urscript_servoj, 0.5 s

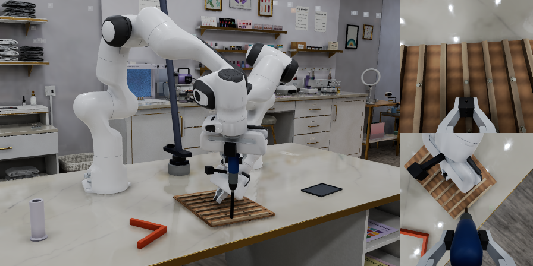R joints 6 19 11 112 17 60 -124, 606 -159 210, -23 26 -94, 76 65 -1, 34. L joints 12 46 38 118 47 8 70, 460 -110 32, -10 -58 -81, -98 18 0, 0. Camera 1574 -923 509, -82 54 -17, 55 84 1
servoj([0.0973, 0.3305, 0.1837, 1.9477, 0.2888, 1.0424, -2.1726]) # right
rq_move(146) # right
servoj([0.2116, 0.8003, 0.6551, 2.0607, 0.8127, 0.1397, 1.2291]) # left
rq_move(254) # left

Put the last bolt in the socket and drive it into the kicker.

servoj([0.0962, 0.3338, 0.1848, 1.9610, 0.2936, 1.0221, -2.1806]) # right
rq_move(254) # right
servoj([0.2127, 0.8084, 0.6528, 2.0583, 0.8125, 0.1368, 1.2273]) # left
rq_move(238) # left
